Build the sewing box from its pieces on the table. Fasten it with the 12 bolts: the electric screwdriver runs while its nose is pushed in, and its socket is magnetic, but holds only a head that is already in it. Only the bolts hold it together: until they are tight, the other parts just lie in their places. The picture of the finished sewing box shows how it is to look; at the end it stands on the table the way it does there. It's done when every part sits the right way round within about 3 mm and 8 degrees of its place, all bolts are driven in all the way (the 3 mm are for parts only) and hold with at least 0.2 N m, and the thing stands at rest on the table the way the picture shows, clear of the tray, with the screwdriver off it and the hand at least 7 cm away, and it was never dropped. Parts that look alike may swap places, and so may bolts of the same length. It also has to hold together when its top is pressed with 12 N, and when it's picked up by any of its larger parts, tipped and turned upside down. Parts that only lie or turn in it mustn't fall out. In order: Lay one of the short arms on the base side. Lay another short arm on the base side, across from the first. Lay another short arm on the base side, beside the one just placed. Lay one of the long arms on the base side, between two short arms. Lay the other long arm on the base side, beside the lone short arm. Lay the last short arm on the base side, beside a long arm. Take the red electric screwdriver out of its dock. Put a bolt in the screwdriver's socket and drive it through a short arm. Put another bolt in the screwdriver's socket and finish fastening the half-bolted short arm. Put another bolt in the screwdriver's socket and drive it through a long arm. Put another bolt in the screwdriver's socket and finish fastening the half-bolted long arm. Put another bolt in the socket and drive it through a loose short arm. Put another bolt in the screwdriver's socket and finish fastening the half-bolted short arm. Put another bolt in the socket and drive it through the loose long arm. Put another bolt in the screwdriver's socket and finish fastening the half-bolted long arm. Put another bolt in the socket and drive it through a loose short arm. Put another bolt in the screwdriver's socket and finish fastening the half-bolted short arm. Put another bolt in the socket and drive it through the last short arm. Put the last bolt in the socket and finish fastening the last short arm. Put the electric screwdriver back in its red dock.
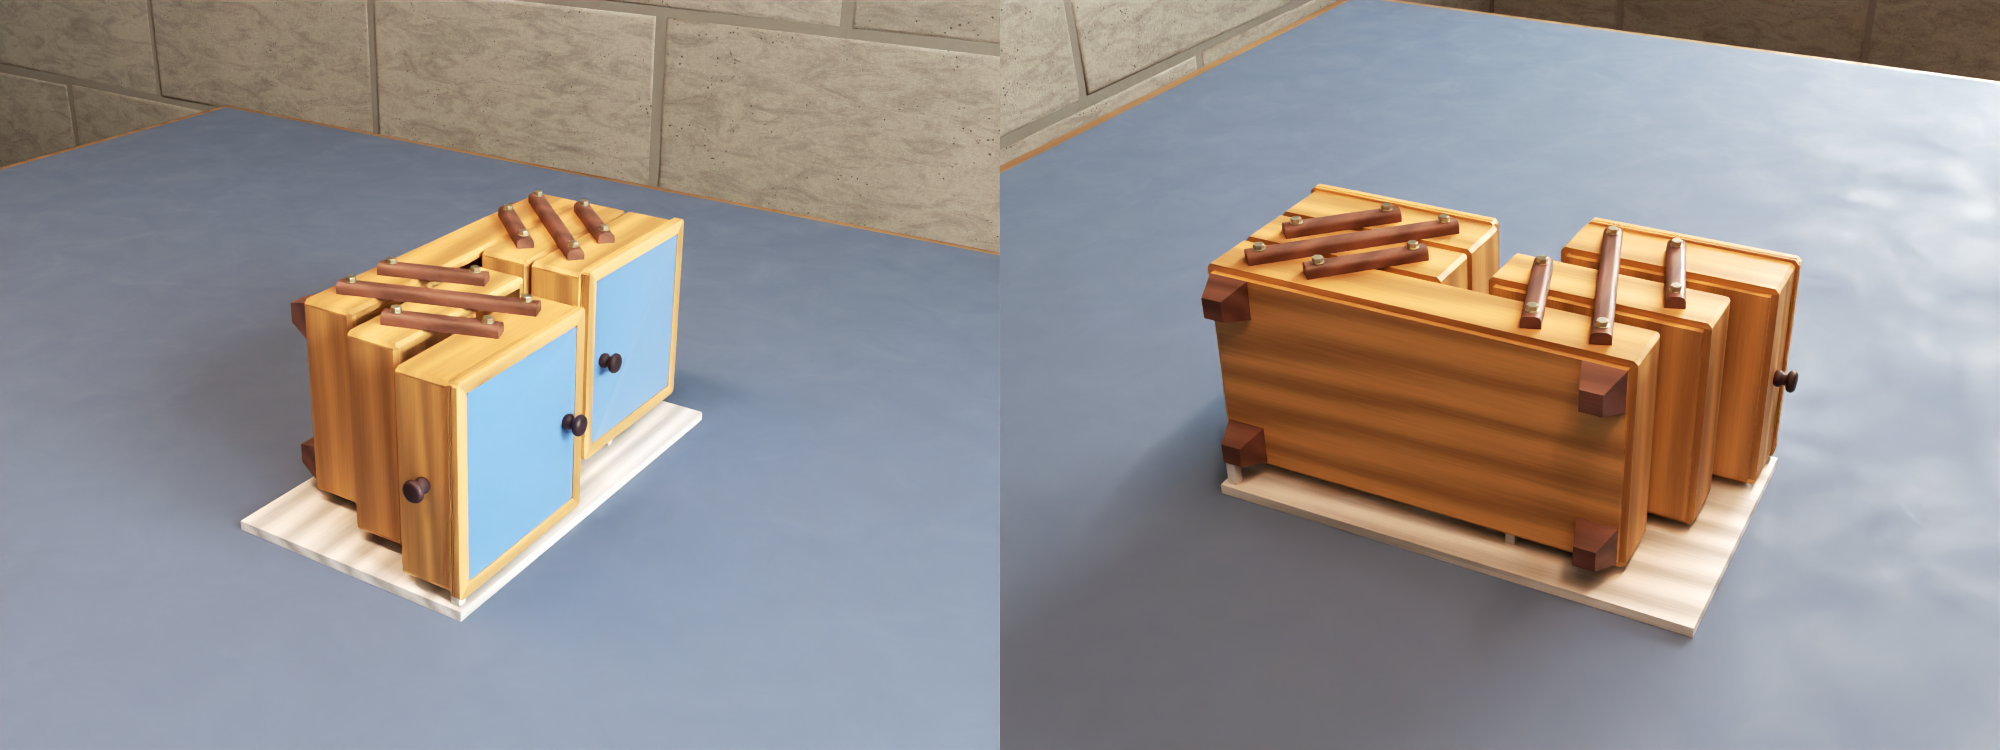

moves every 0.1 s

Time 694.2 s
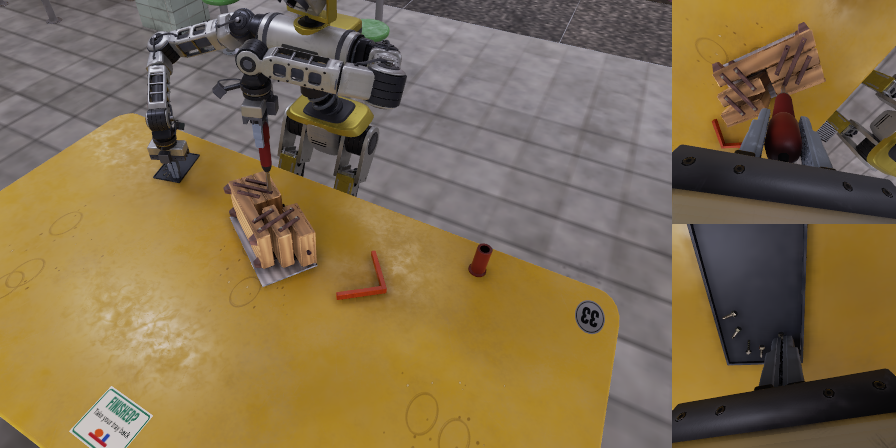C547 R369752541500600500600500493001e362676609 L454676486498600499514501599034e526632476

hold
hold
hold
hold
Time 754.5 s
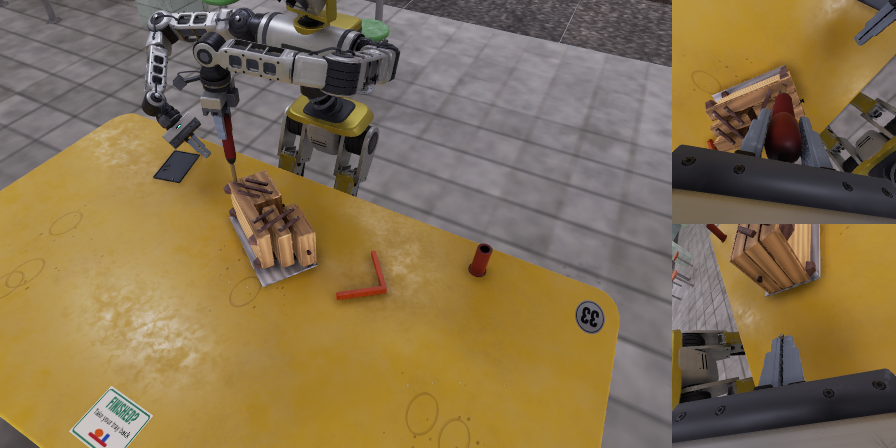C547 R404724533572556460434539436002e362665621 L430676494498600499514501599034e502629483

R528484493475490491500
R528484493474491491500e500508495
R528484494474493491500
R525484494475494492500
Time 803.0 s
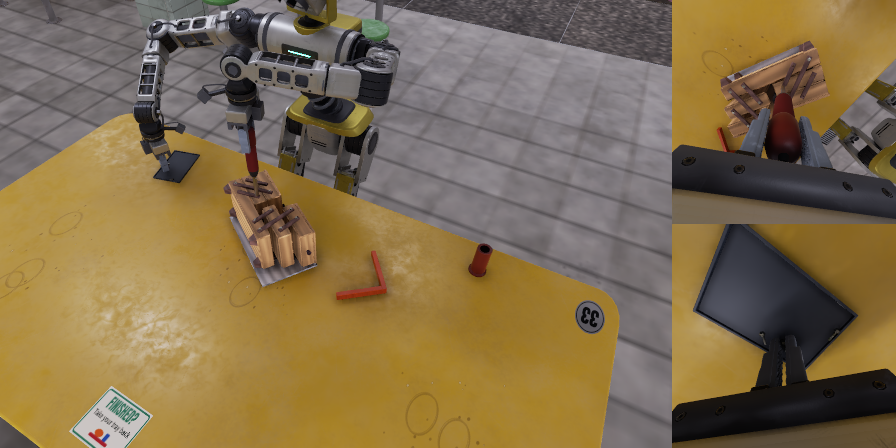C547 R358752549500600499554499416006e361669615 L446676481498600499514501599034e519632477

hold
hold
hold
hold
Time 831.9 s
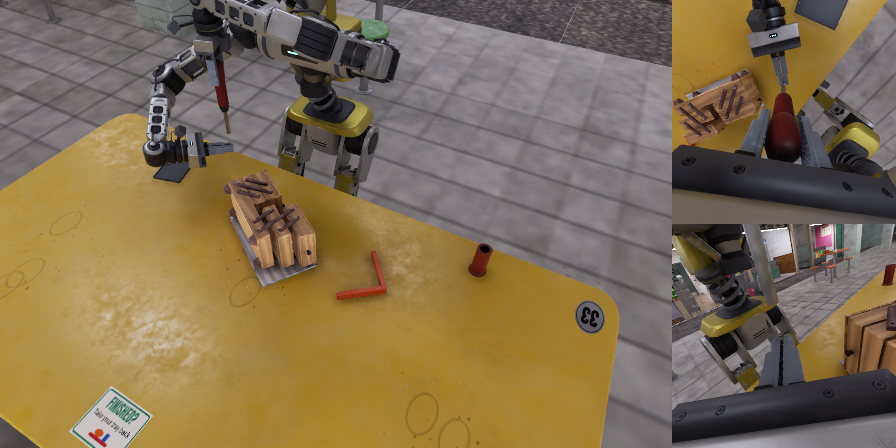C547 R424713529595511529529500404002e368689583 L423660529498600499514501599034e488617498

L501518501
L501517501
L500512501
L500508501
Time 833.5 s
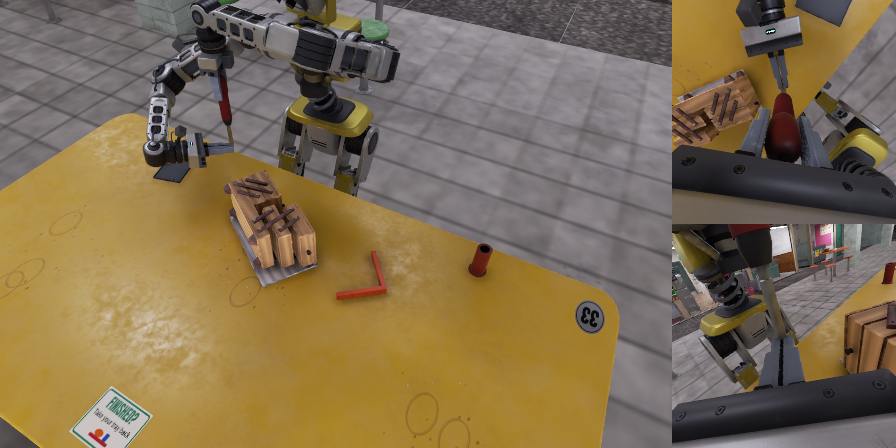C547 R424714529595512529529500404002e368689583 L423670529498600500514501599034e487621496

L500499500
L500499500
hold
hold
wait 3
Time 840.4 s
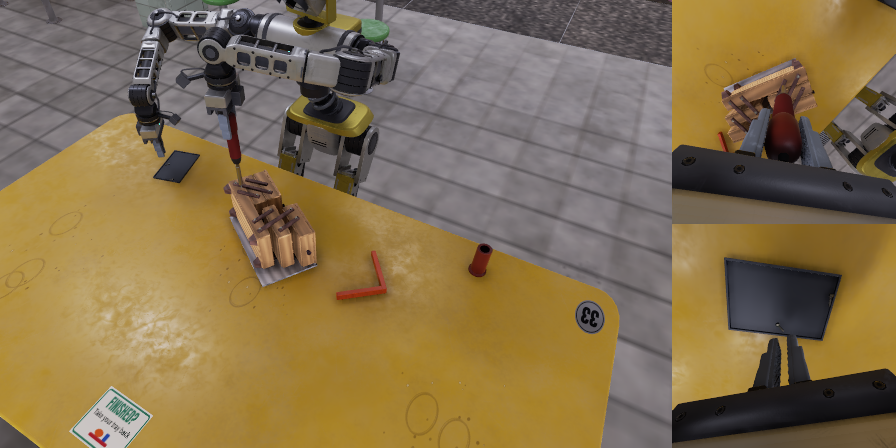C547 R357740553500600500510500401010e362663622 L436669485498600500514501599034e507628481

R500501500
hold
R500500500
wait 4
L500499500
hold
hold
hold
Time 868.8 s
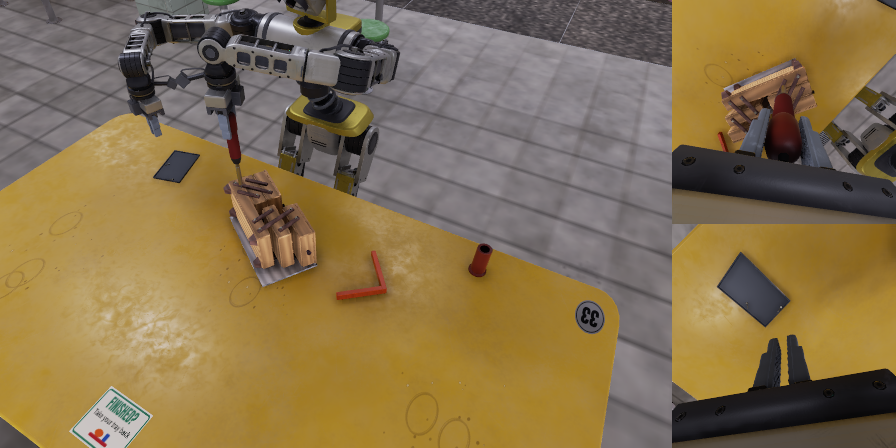C547 R367706534500600500567500425010e358659605 L435669485498600500514501599034e507627481

R496511507500502500500 L498501501
R493521513500504500500 L497502502
R490529519500506500500 L496503502
R488534524500508500500 L496503501
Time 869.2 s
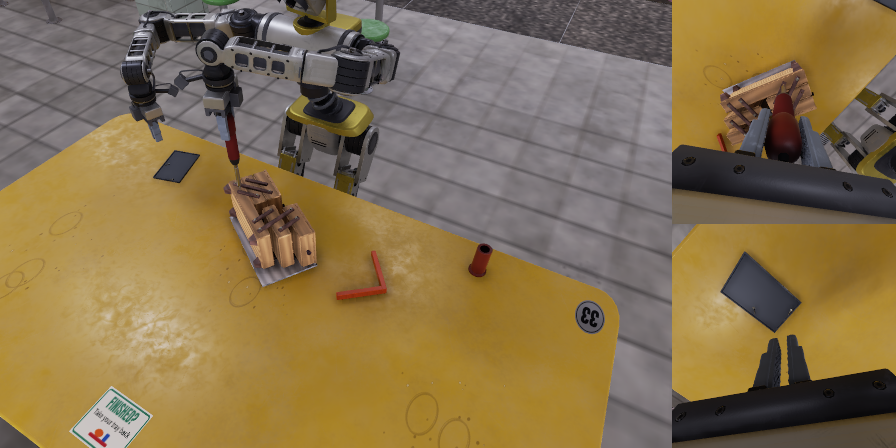C547 R364716541500600500561500421010e359660611 L434670486498600500514501599034e506627481

R486536525500509500500 L497503501
R486537525500508500500 L499502501
R487538524500508500500 L500502501
R489534519499507501500 L500502500
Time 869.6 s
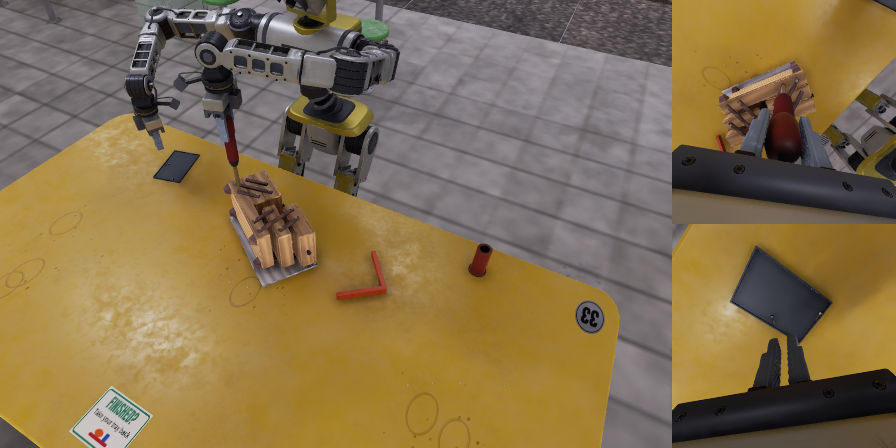C547 R358732551500600500551500414010e361660620 L433672486498600500514501599034e506628481

R492529514499505501500 L501502500
R495520509 L501501500
R498513504500501500500 L500501500
R500506501 L500502500
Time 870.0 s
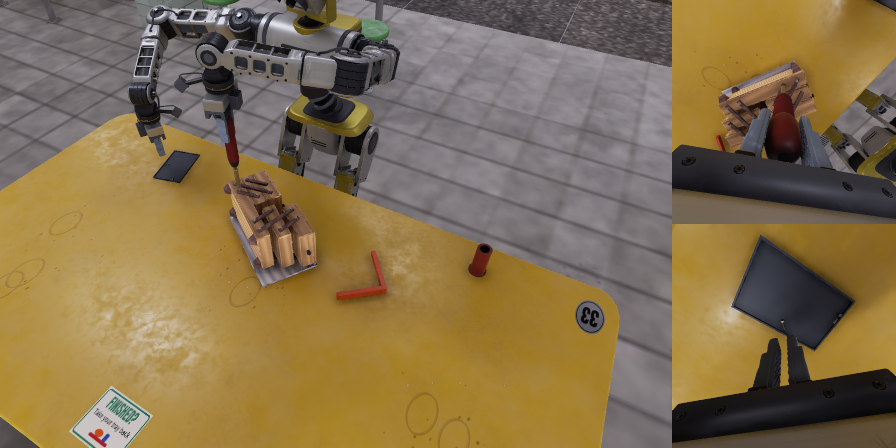C547 R356740554500600500548500412010e362661622 L434672486498600500514501599034e506628481

L500503500
L500504500
hold
L500504500
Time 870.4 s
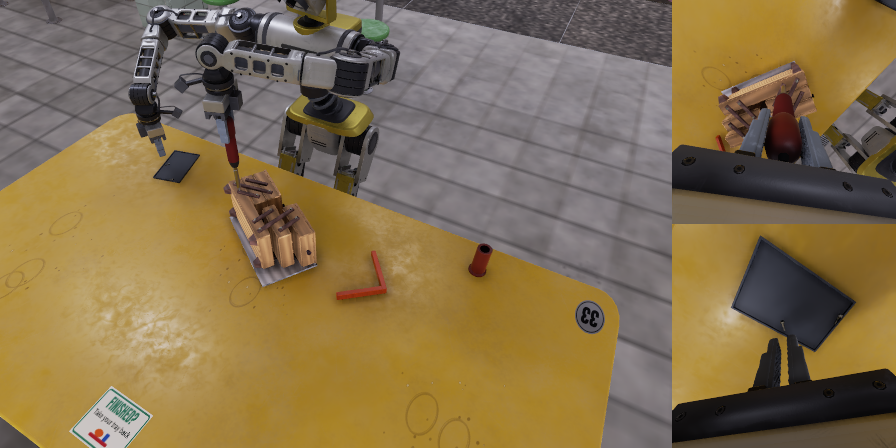C547 R357740554500600500548500412010e362661622 L434672486498600499514501599034e506629481

hold
hold
hold
hold
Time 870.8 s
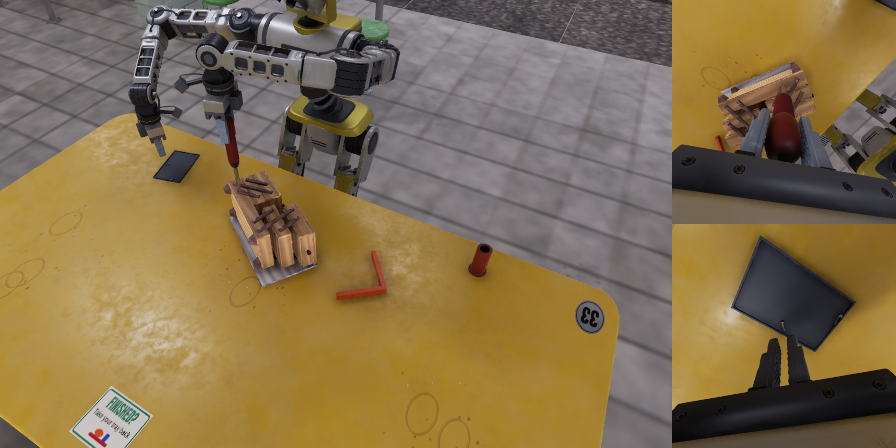C547 R357740554500600500548500412010e362661622 L434673486498600500514501599034e506629481

hold
hold
hold
hold
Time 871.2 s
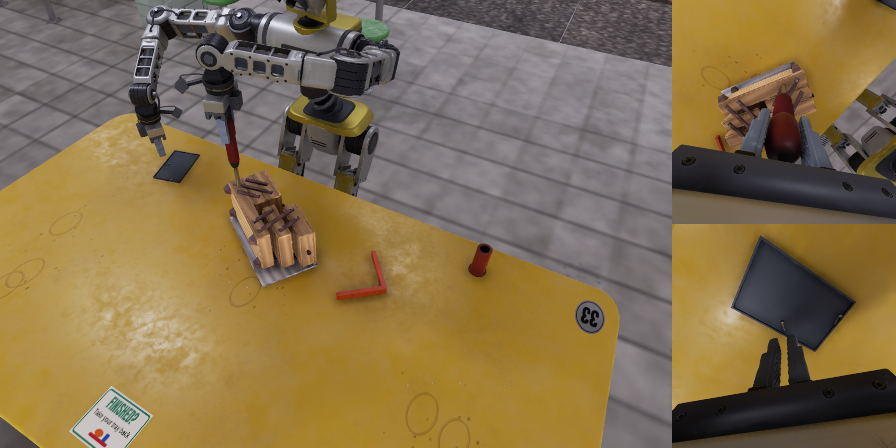C547 R357740554500600500548500412010e362661622 L434673486498600500514501599034e506629481

hold
hold
hold
hold
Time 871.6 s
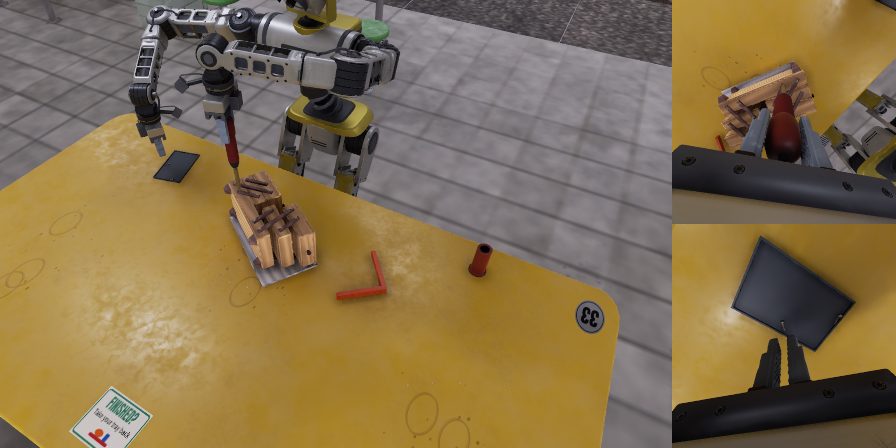C547 R357740554500600500548500412010e362661622 L434673486498600500514501599034e506629481

hold
hold
hold
hold
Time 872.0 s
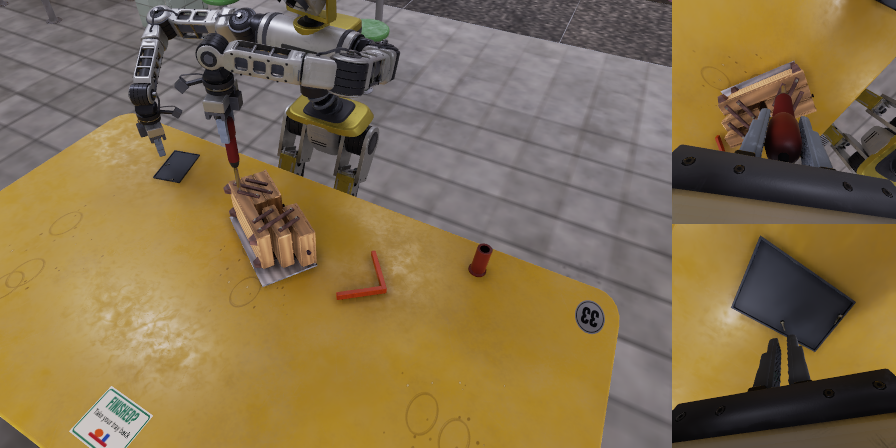C547 R357740554500600500548500412010e362661622 L434673486498600500514501599034e506629481

hold
hold
hold
hold
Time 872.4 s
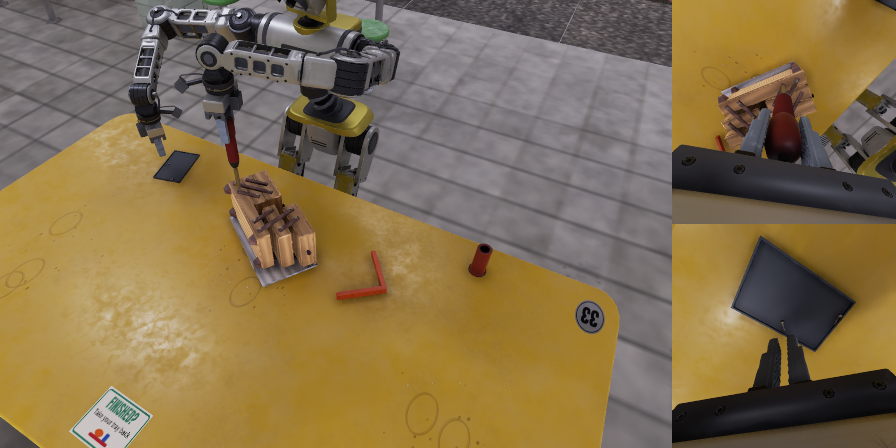C547 R357740554500600500548500412010e362661622 L434673486498600500514501599034e506629481

hold
hold
hold
hold
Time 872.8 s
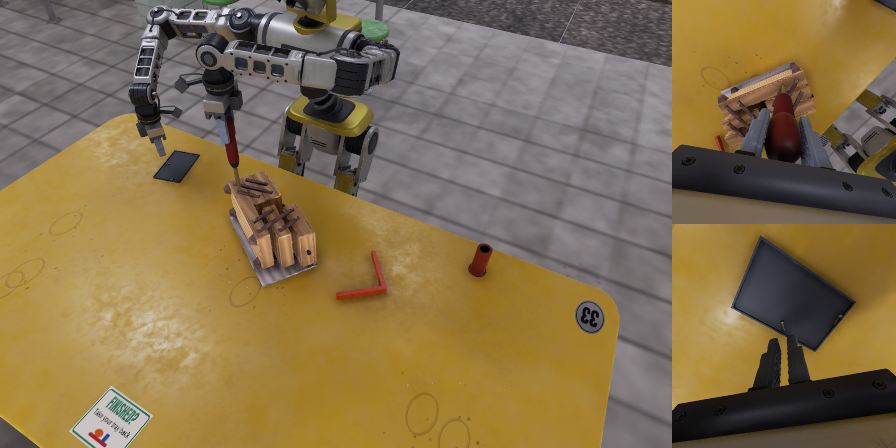C547 R357740554500600500548500412010e362661622 L434673486498600500514501599034e506629481

hold
hold
hold
hold
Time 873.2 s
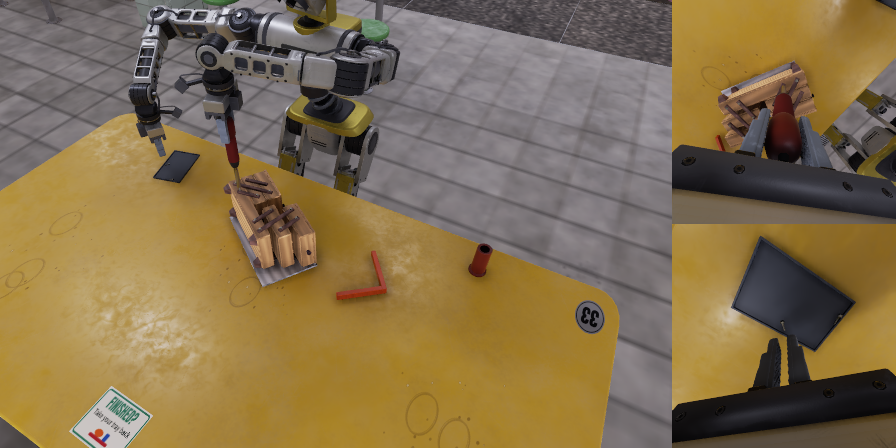C547 R357740554500600500548500412010e362661622 L434673486498600500514501599034e506629481

hold
hold
hold
L500501500
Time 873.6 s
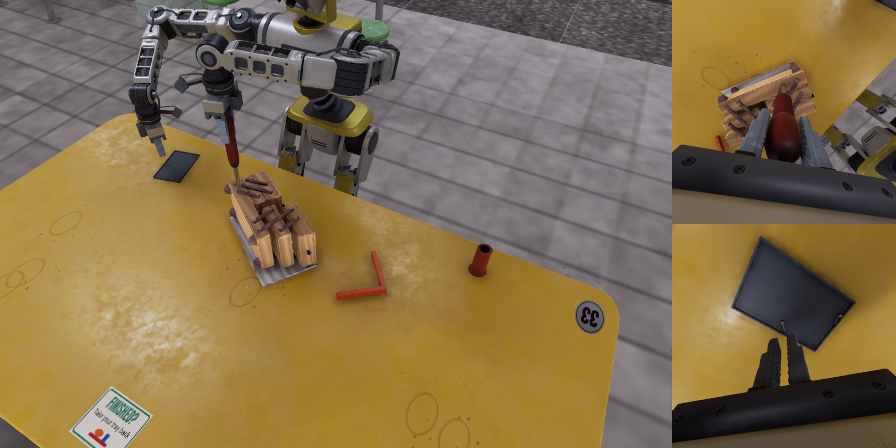C547 R357740554500600500548500412010e362661622 L434673486498600500514501599034e506629481

L500499499
L500497499
L500497500
hold
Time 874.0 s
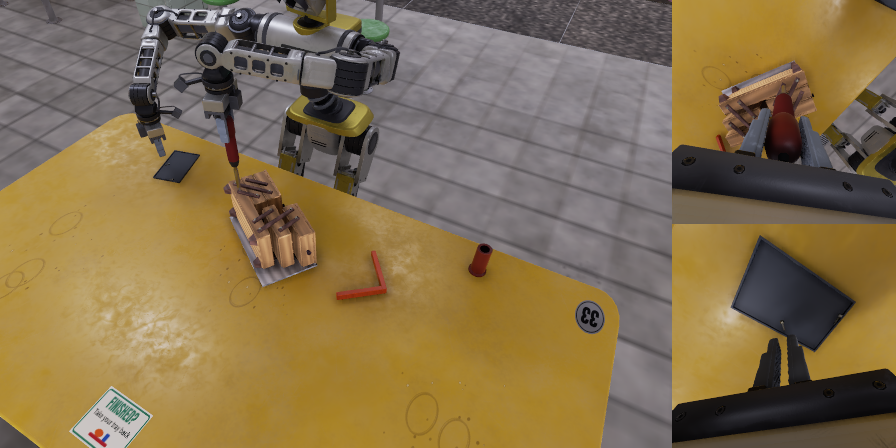C547 R357740554500600500548500412010e362661622 L434672486498600500514501599034e506628481

hold
L501499500
L501500499
L500501499
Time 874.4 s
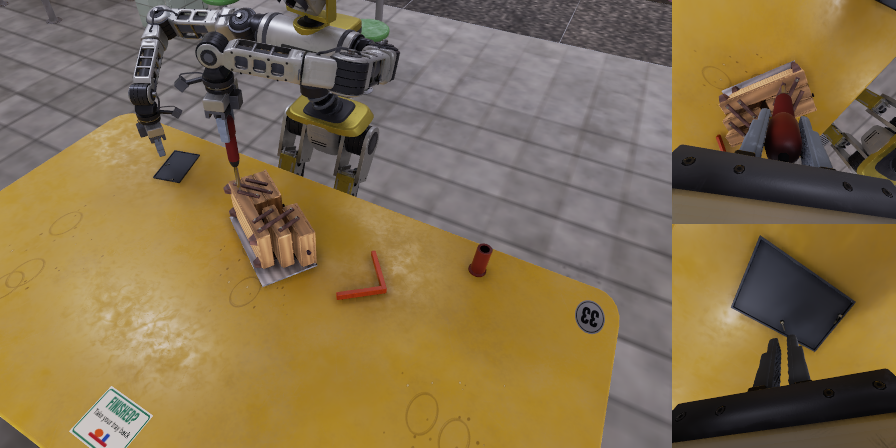C547 R357740554500600500548500412010e362661622 L434672486498600500514501599034e506628481

L500502500
L500502500
L500502500
L500501500
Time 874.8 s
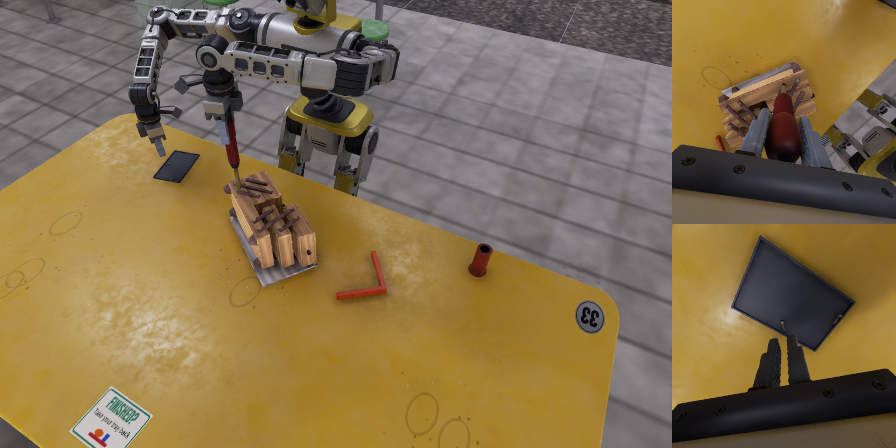C547 R357740554500600500548500412010e362661622 L434673486498600499514501599034e506629481

L500501501
hold
L500500500
hold
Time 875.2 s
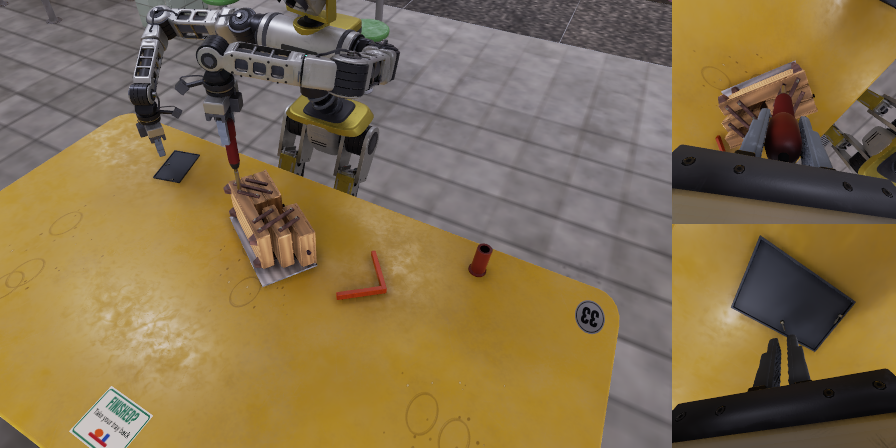C547 R357740554500600500548500412010e362661622 L434674486498600499514501599034e506629481

L500500500
hold
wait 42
R500501500
R501504500 L500500500
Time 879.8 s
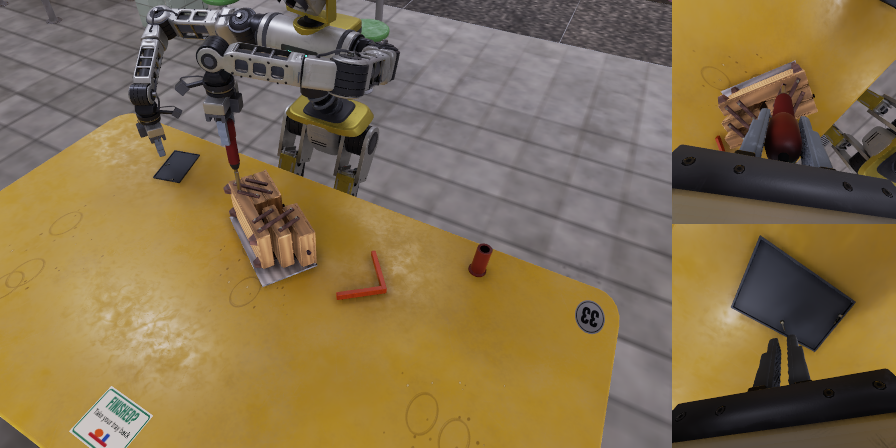C547 R357740554500600500548500412010e362661622 L434674486498600499514501599034e506629481

R502508501 L500502500
R504514502 L500504500
R506518503 L499506501
R506519504 L499508500
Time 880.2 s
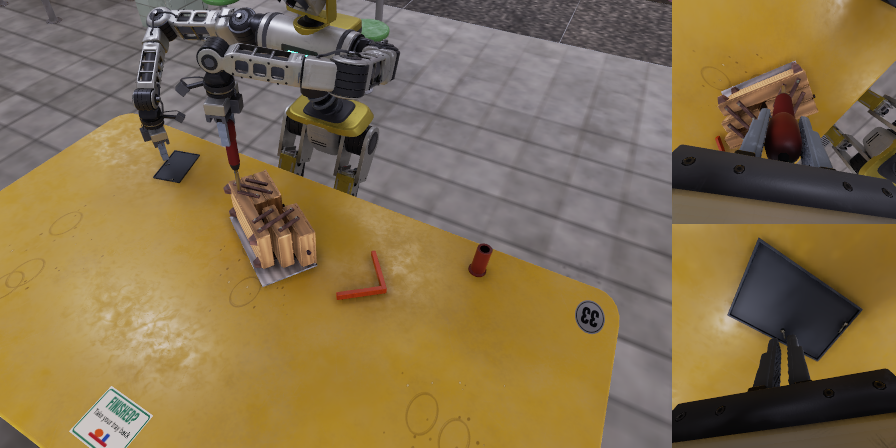C547 R358745555500600500548500412010e362662621 L434675486498600499514501599034e506630481

R505518504 L499508500
R503514502
R502510500
R500506499 L500507500
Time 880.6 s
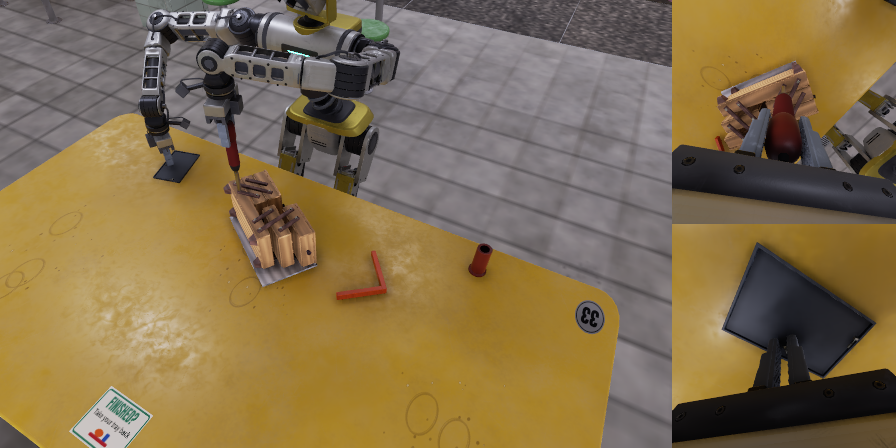C547 R360752556500600500548500412010e362664621 L434675486498600499514501599034e506630481

R500504500
R500502500
hold
R500501500500500499497
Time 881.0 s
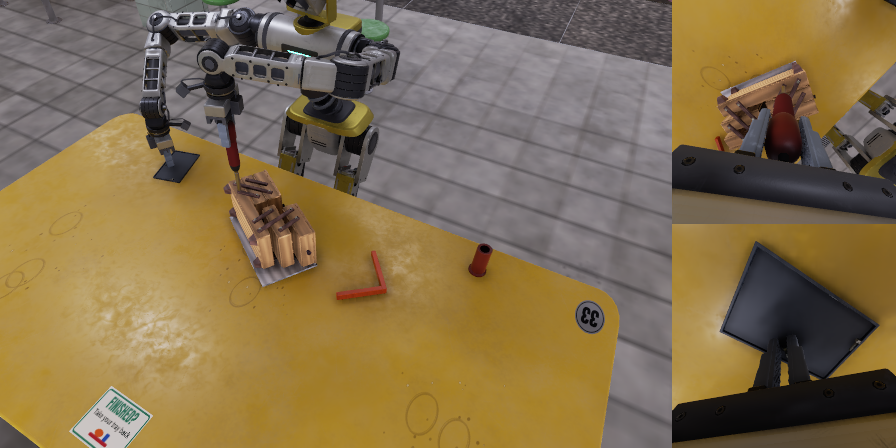C547 R360752556500600500548500412010e362664620 L434675486498600499514501599034e506630481

L499507500
hold
hold
hold
